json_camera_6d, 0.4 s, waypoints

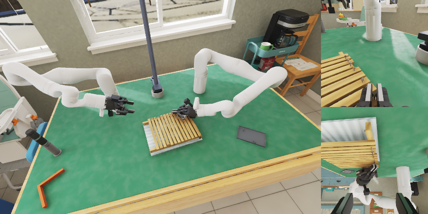R -175 -1 863, 89 16 42, -20 -70 69, 62. L 102 29 963, -87 6 49, 31 -71 63, 6. Camera 795, -10 -69 -72
{"right": {"position": [-0.175, -0.001, 0.863], "rotation": [-0.406, 0.696, 0.592, -0.198, -0.699, 0.687], "gripper": 0.062}, "left": {"position": [0.102, 0.029, 0.963], "rotation": [-0.384, -0.705, -0.596, 0.314, -0.707, 0.634], "gripper": 0.006}}

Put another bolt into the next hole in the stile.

{"right": {"position": [-0.175, -0.001, 0.863], "rotation": [-0.406, 0.696, 0.592, -0.198, -0.699, 0.687], "gripper": 0.062}, "left": {"position": [0.102, 0.029, 0.963], "rotation": [-0.384, -0.705, -0.596, 0.314, -0.707, 0.634], "gripper": 0.021}}
